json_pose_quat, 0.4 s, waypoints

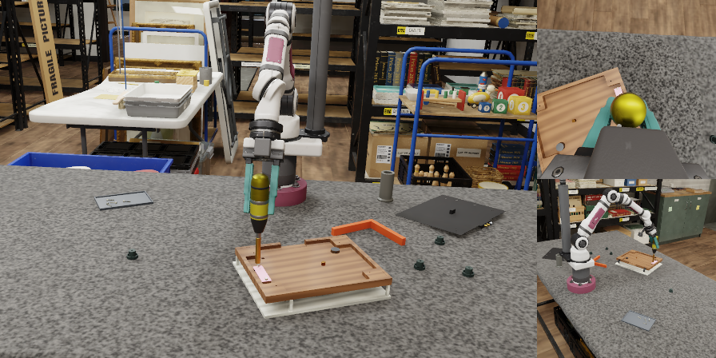R 543 -27 180, 45 -3 -89, -6 -100 0, 37. Camera 1596 27 608, -94 -3 -33, -5 100 4
{"arm": {"position": [0.543, -0.027, 0.180], "rotation": [0.007, 0.972, -0.031, 0.233], "gripper": 0.037}}

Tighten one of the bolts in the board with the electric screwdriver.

{"arm": {"position": [0.539, -0.025, 0.179], "gripper": 0.001}}
